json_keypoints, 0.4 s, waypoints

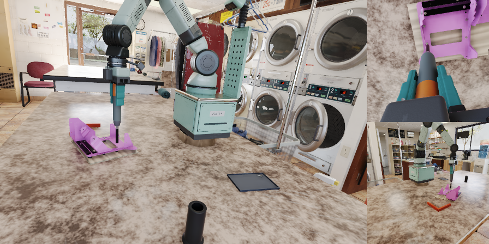R 408 76 211, 0 0 -100, 34 -94 0, 30. Camera 500 835 371, -42 -86 -28, -91 41 10
{"arm": {"points": [407.9, 75.5, 330.7, 399.4, 99.0, 210.8, 416.4, 52.4, 210.7]}}

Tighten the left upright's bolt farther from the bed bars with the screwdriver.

{"arm": {"points": [409.3, 75.8, 320.5, 405.9, 85.4, 200.6, 412.8, 66.6, 200.5]}}
